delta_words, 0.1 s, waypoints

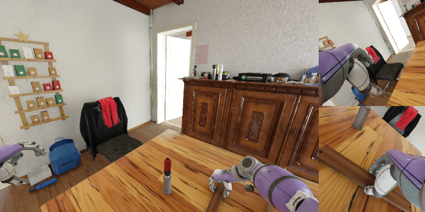R 290 580 468, 0 100 0, -78 0 62, 30, tips 15 23 124, 24 68 125, 5 68 125, -10 43 56. L -395 293 321, 7 85 53, 9 52 -85, 66, tips 15 -6 125, 24 -88 125, 6 -88 125, -10 -40 66. Base. Head -6 17. Camera 596, 0 29 96, 100 0 0

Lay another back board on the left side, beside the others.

R up 1 cw 1 close 14t504537485i498481494m500480491r500500500 L right 3 up 2 away 1 tipnear 1 tipright 1 close 6t500495500i500504500m500503500r500500500 B500500500
